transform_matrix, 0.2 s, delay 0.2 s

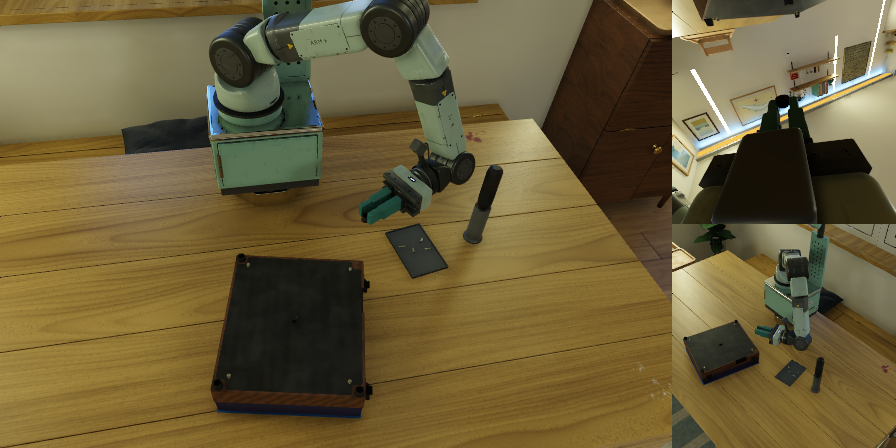R 379 164 241, 43 -90 -7, 90 43 0, 16. Camera 1063 -76 973, -66 17 -73, 20 98 5
matrix: -0.033 0.903 0.428 0.379 0.063 0.429 -0.901 0.164 -0.997 -0.003 -0.071 0.241; gripper: 0.016

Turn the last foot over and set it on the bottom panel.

matrix: -0.012 0.906 0.423 0.383 0.022 0.423 -0.906 0.160 -1.000 -0.001 -0.025 0.204; gripper: 0.000
